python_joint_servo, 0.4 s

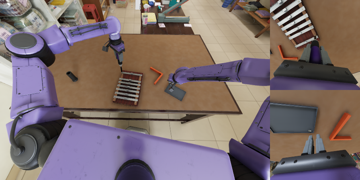R joints 120 25 28 104 -94 -36 101, 567 -194 57, 42 0 -91, 14 99 7, 13. L joints 110 37 65 79 -43 -96 31, 591 215 200, 2 -1 -100, 58 81 0, 31. Torso joints 723. Base. Camera 114 13 660, 47 9 -88, 19 -98 0
right.servo_j([2.091, 0.442, 0.494, 1.807, -1.643, -0.635, 1.767])
right.gripper.move(0.013)
left.servo_j([1.922, 0.640, 1.135, 1.382, -0.748, -1.668, 0.535])
left.gripper.move(0.031)
torso.move(0.723)
base.move(0.000, 0.000, 0.000)

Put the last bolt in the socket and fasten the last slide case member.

right.servo_j([2.034, 0.428, 0.466, 1.784, -1.794, -0.636, 1.831])
left.servo_j([1.924, 0.641, 1.135, 1.383, -0.747, -1.670, 0.535])
left.gripper.move(0.021)
